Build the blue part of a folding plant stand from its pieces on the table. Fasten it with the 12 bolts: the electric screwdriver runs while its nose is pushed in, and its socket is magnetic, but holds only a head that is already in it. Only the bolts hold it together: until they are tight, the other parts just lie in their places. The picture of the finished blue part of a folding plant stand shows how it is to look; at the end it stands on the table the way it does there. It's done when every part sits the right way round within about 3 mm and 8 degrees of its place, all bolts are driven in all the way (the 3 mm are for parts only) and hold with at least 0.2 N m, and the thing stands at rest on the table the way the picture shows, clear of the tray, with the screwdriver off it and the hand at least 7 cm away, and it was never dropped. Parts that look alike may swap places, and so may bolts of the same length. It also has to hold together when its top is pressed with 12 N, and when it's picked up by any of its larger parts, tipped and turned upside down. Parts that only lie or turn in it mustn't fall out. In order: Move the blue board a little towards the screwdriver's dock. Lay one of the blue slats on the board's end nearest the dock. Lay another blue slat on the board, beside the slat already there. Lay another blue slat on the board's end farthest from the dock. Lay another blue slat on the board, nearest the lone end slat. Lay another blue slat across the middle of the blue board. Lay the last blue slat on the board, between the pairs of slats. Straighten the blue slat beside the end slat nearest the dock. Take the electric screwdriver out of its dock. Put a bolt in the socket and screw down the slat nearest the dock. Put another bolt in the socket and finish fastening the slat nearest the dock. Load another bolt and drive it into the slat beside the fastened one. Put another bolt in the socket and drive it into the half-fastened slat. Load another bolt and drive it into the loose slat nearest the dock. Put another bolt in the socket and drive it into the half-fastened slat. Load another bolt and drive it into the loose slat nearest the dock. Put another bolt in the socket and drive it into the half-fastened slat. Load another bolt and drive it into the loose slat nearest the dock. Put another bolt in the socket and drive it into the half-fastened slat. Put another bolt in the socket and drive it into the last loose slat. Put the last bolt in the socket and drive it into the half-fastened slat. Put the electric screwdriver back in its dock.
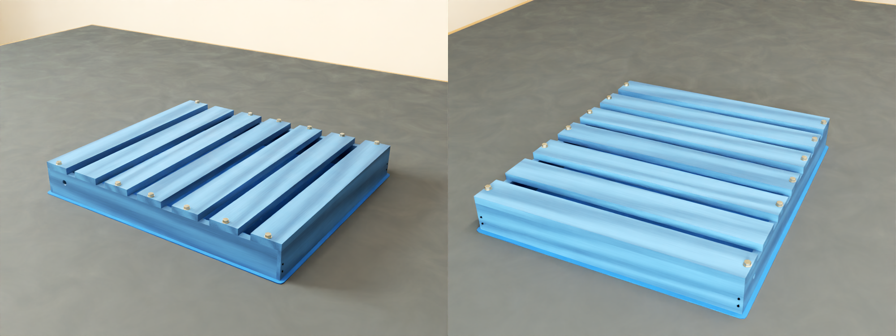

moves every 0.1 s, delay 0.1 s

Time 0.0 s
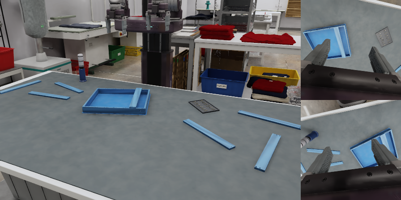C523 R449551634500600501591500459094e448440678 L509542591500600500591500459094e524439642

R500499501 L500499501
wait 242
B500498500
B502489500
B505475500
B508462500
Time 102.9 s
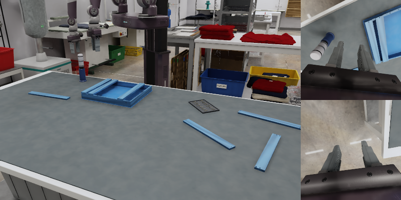C523 R359602744500600500451500413050e377477748 L413579647500600500551500414035e439458656

B487513449
B489510458
B492507468
B495505480
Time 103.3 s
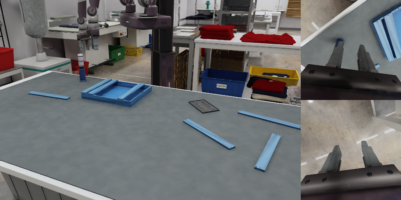C523 R371602760500600500438500421050e388477761 L411579656500600500538500407035e437458661

B497503491
B498502494
B498504487
B495507476
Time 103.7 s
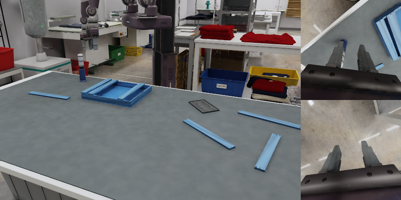C523 R374602763500600500436500424050e391477763 L410579658500600500534500406035e437458662

B492511465
B491515455
B489517446
B488519439
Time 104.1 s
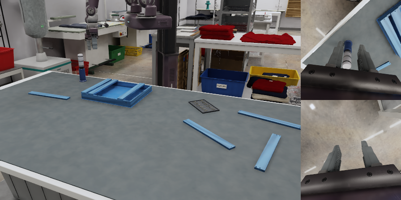C523 R385602774500600500427500432050e404476772 L409579665500600500523500403035e436458665

B487522433
B486524428
B485524425
B485524424
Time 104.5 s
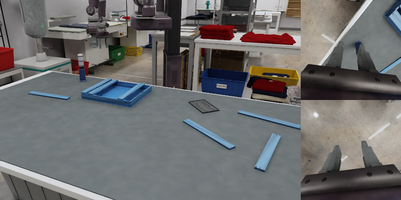C523 R408602787500600500414500449050e427476782 L407579676500600500502500400035e434458671

B485524424
B486524426
B487523430
B487521436
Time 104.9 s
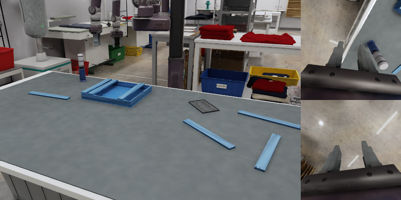C523 R435602797500600500405500470050e452477787 L410579689500600500479500402035e434458678

B488518443
B490515451
B492512461
B494509471
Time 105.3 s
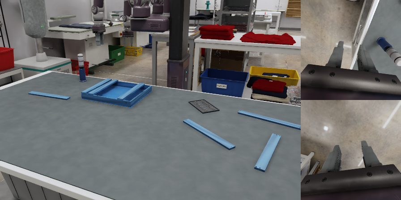C523 R456602799500600500401500486050e469477787 L413579697500600500463500407035e435458682

B496506482
B499502493
hold
hold
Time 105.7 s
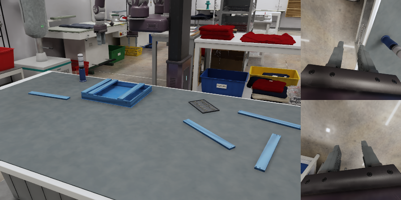C523 R462602799500600500400500491050e473477787 L413579699500600500458500409035e435458683

hold
hold
hold
hold
